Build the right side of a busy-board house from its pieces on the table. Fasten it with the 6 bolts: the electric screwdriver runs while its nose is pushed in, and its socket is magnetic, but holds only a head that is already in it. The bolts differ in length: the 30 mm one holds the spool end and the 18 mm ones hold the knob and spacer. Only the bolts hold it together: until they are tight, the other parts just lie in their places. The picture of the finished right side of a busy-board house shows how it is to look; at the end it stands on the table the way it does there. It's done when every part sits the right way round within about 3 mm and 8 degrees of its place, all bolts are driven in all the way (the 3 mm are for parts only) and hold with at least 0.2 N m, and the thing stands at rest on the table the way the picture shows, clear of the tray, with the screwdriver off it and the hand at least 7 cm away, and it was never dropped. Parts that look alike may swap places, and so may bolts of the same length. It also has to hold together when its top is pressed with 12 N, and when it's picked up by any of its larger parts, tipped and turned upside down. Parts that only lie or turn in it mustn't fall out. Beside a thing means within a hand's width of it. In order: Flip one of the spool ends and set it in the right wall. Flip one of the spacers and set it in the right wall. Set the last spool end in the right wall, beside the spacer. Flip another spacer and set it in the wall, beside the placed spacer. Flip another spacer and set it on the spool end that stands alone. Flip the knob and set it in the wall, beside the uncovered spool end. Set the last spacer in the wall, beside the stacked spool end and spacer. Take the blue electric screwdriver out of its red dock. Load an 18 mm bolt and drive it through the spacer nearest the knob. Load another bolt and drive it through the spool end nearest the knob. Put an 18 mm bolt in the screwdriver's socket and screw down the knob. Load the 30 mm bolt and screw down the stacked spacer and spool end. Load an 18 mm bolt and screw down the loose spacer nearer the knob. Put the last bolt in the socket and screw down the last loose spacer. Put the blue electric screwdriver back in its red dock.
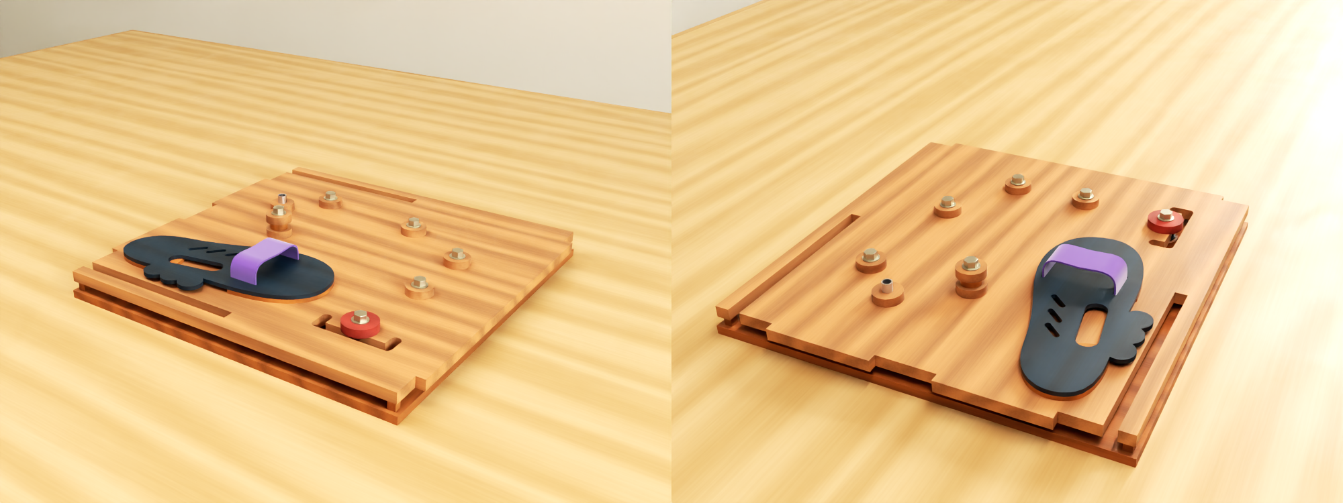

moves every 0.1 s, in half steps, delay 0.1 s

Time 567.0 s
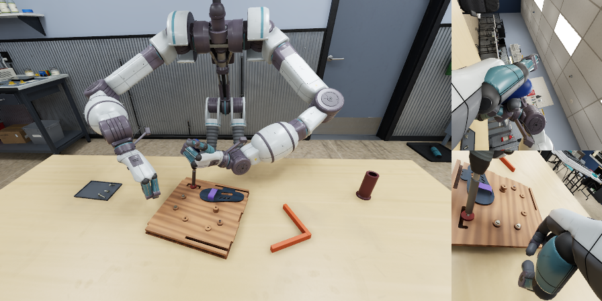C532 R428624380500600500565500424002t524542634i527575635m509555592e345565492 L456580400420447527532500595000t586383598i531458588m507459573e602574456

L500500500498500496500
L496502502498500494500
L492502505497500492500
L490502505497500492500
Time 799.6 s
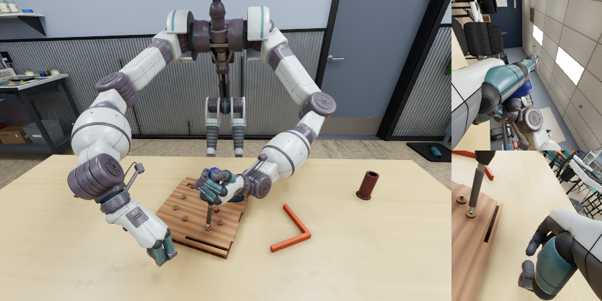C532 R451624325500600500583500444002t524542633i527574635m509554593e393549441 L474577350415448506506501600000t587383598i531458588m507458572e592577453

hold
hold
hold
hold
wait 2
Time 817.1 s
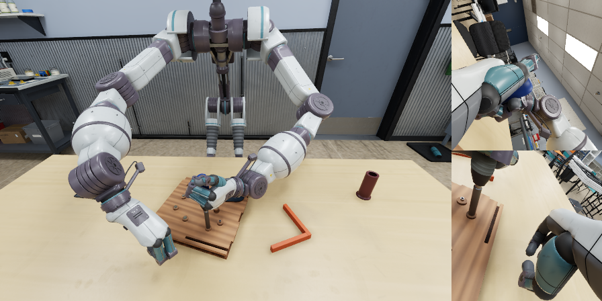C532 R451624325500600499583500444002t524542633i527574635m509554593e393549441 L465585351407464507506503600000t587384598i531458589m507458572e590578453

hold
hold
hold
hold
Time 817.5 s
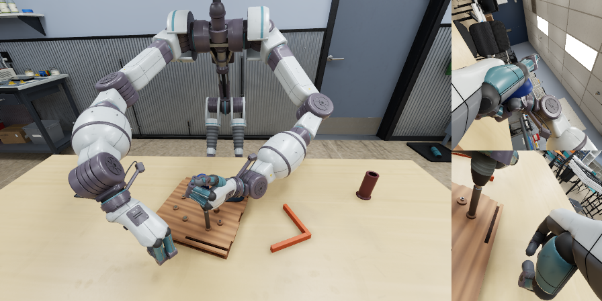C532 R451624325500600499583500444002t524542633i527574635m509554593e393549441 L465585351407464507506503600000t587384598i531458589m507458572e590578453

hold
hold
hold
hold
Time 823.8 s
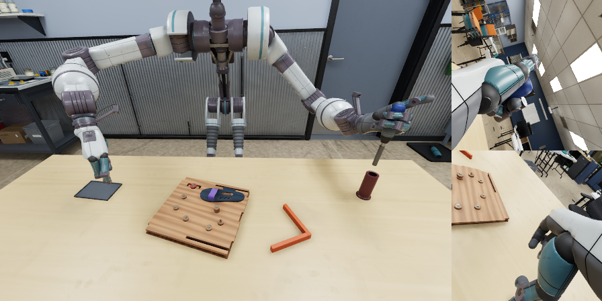C532 R395604383499600500544500410039t522517643i522598645m509554593e326529503 L612556373446462425418503557000t587383598i531458588m507458572e624597539

L516542499
L504532500
L500518500
R500500502 L500506500502500500500
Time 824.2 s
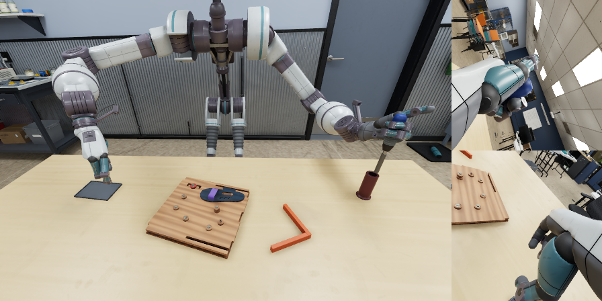C532 R395604383499600500544500410039t522517643i522598645m509554593e326529503 L614563373448462424417503555000t587383598i531458588m507458572e624596540

hold
hold
hold
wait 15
L500502500502500500500
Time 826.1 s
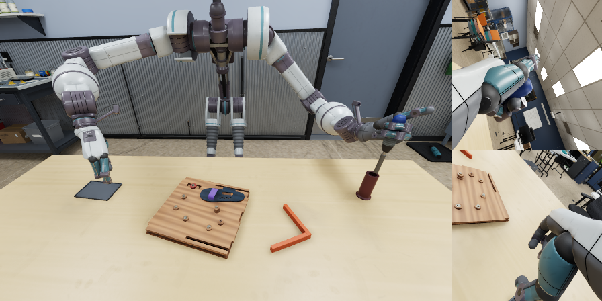C532 R395604383499600500544500410039t522517643i522598645m509554593e326529503 L614563373448462424417502555000t587383598i531458588m507458572e624597540

L500508498
L500510498
L500510500
L500510500
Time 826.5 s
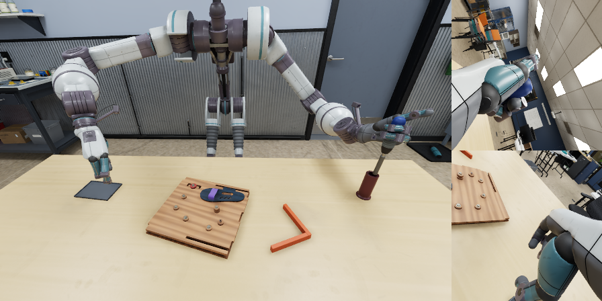C532 R395604383499600500544500410039t522517643i522598645m509554593e326529503 L614565373448462423417502555000t587383598i531458588m507458572e624597540

L500510500
L500508500
L500510500
L502510500
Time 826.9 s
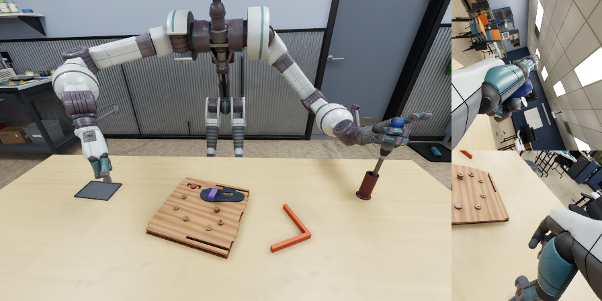C532 R395604383499600500544500410039t522517643i522598645m509554593e326529503 L614567373448462423417502555000t587383598i531458588m507458572e625596540

L500510500
L500508500
hold
L500500500502500498500
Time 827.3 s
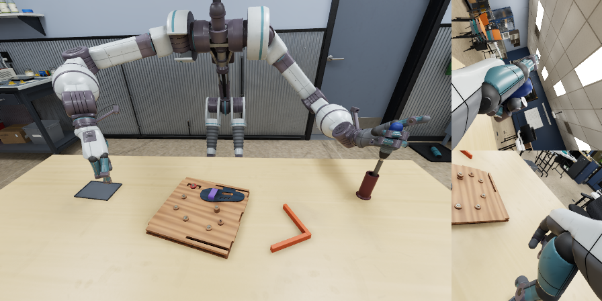C532 R395604383499600500544500410039t522517643i522598645m509554593e326529503 L614569373448462423417502555000t587383598i531458588m507458572e625595540

hold
hold
hold
L500508500
L500520500
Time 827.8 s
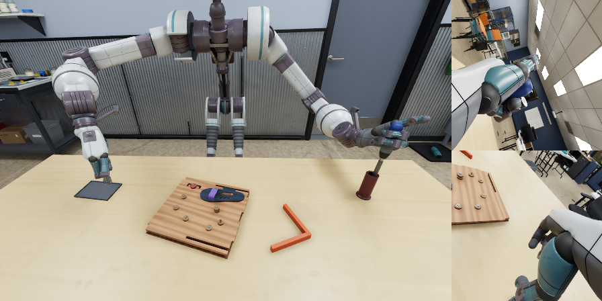C532 R395604383499600500544500410039t522517643i522598645m509554593e326529503 L614569373448463423417502555000t587383598i531458588m507458572e625595540

L500532500
L500542500
L500544500
L500542500
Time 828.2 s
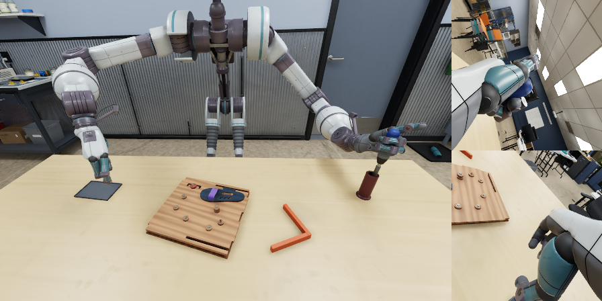C532 R395604383499600500544500410039t522517643i522598645m509554593e326529503 L614577373448463423417502555000t587383598i531458588m507458572e627594540

L500534498
L500528498
L498516498
L500506500
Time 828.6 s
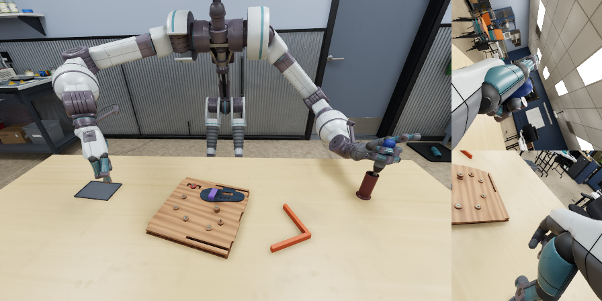C532 R395604383499600500544500410039t522517643i522598645m509554593e326529503 L614584373448463423417502555000t586383598i531458588m507458572e627594539

hold
hold
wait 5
L500502500
L500506500
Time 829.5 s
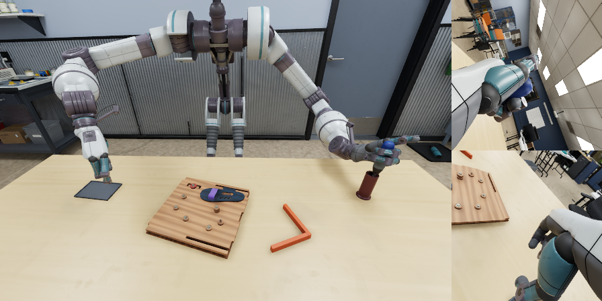C532 R395604383499600500544500410039t522517643i522598645m509554593e326529503 L614585373448463423417502555000t586383598i531458588m507458572e627594539

L500508500
L498508498
L498508498
L498508500500502500500
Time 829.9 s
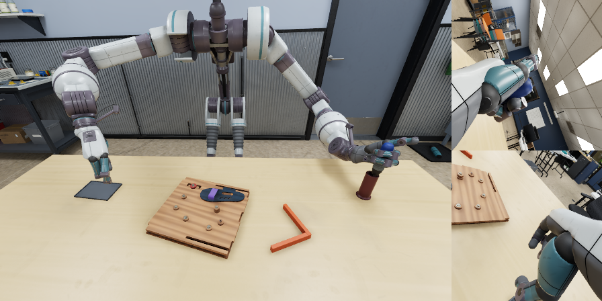C532 R395604383499600500544500410039t522517643i522598645m509554593e326529503 L614587373448463423417502555000t586383598i531458588m507458572e627594538

L500508500
L500498500
hold
hold
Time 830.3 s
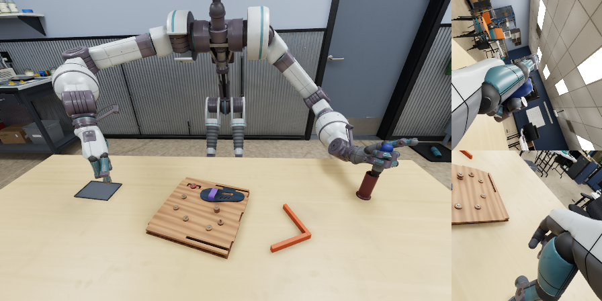C532 R395604384499600500544500410039t522517643i522598645m509554593e326529503 L614587373448463423417502556000t586383598i531458588m507458572e627593538

hold
hold
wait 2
L500500498
L500502498
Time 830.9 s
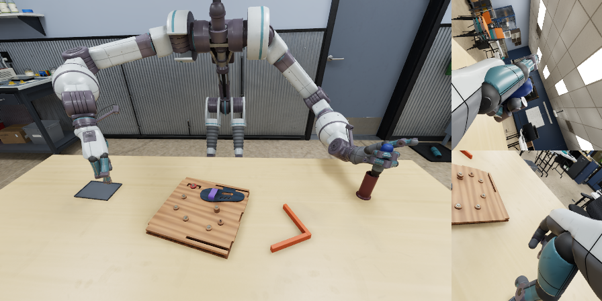C532 R395604383499600500544500410039t522517643i522598645m509554593e326529503 L614587373448462423417502556000t586383598i531458588m507458572e627593538

L502504496
L506504498
L506504500
L506504504
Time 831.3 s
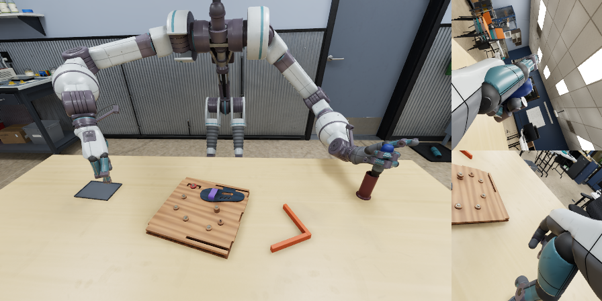C532 R395604384499600500544500410039t522517643i522598645m509554593e326529503 L614587372448463423417501555000t586383598i531458588m507458572e627594538

L505504508
L499504510
L494504506
L492504501
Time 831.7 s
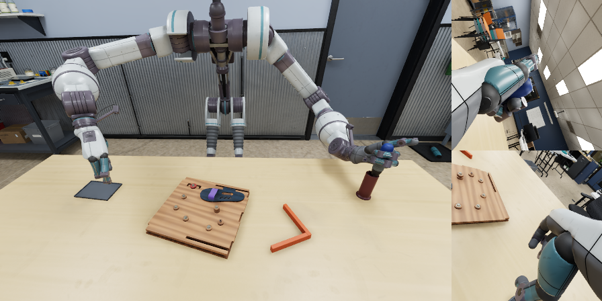C532 R395604383499600500544500410039t522517643i522598645m509554593e326529503 L614587374448463423417502556000t587383598i531458588m507458572e627593539

L490504497
L491504493
L497504490
L503502492
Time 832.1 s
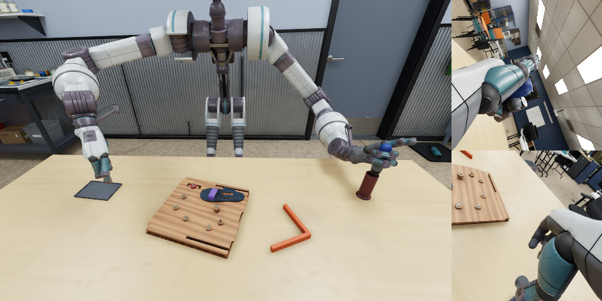C532 R395604384499600500544500410039t522517643i522598645m509554593e326529503 L613587373447464423417502556000t587383598i531458588m507458571e627594538

L506502494
L504502500
L502502502
hold
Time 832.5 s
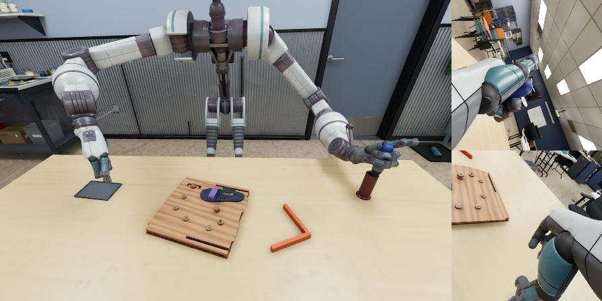C532 R395604383499600500544500410039t522517643i522598645m509554593e326529503 L614587372448464423417501556000t587383598i531458588m507458572e627594538

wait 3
L500504500
L500506500
L500510500
L500500500500500500500
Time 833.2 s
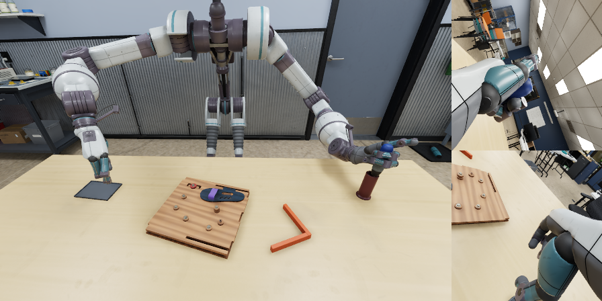C532 R395604384499600500544500410039t522517643i522598645m509554593e326529503 L614587373448463423417502556000t587383598i531458588m507458572e627594538

hold
hold
hold
hold
hold
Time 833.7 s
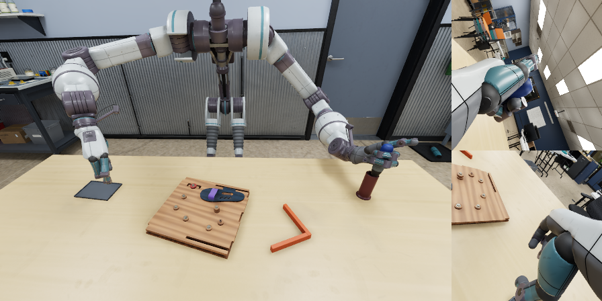C532 R395604383499600500544500410039t522517643i522598645m509554593e326529503 L614587373448463423417502555000t587383598i531458588m507458572e627594538

hold
Lm500497493
L500502502498500502500i500497500m500498503
Li500481523m500489533
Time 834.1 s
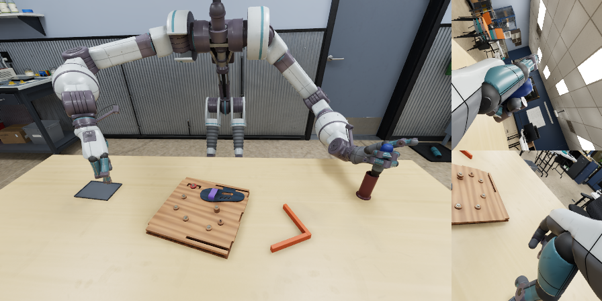C532 R395604383499600500544500410039t522517643i522598645m509554593e326529503 L614587373448462423417502556000t586383598i531458589m507459572e627594538

L500502500500500500500i501456536m500461558
Li502451532m499444554
L500498500i502458517m500452529
Li501481506m500475509
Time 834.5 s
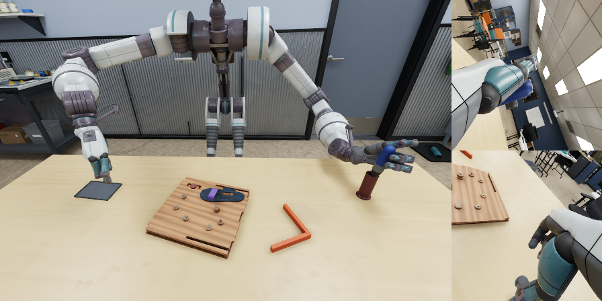C532 R395604383499600500544500410039t522517643i522598645m509554593e326529503 L614587373448463423417502556000t584382598i533406628m507407635e627594538

Li500493501m500488502
hold
hold
L498500502
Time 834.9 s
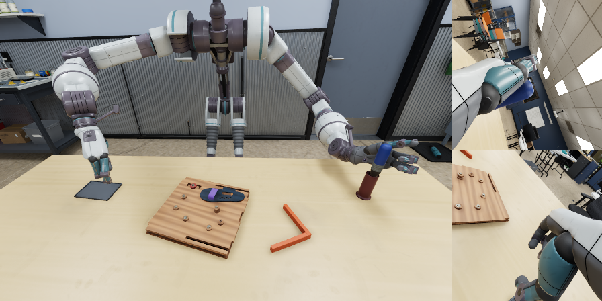C532 R395604383499600500544500410039t522517643i522598645m509554593e326529503 L614587373448462423417502556000t584382598i533399629m507395637e627594538

L496500504
L498500506
L499500508
L499500508
